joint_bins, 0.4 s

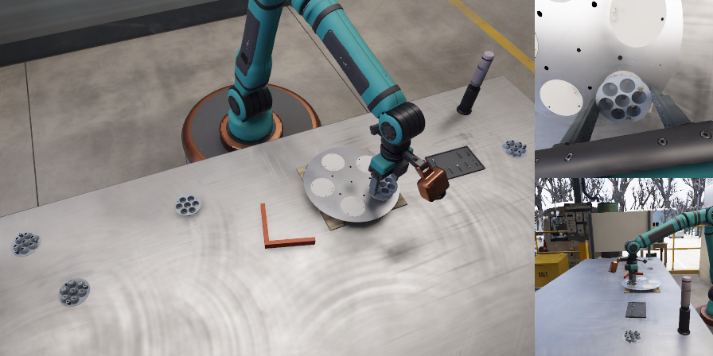R joints -36 10 103 0 66 -2, 607 394 60, 2 1 -100, -62 79 0, 74. Base. Camera 1384 87 1046, -63 -1 -78, -2 100 0

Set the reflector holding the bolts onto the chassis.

127 128 129 125 127 130 158 128 128 128
